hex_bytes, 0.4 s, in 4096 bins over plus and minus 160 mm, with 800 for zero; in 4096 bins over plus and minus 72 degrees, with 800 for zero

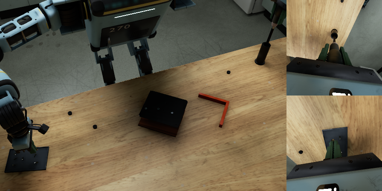R -405 958 556, 5 100 0, 18 0 -98, 2. L 554 773 1068, 0 100 0, -42 0 91, 35. Camera 1022, -1 77 64, 100 1 0

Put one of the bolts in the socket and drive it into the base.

95D7527E27F185A814FFB8A97EC763800800800FFF
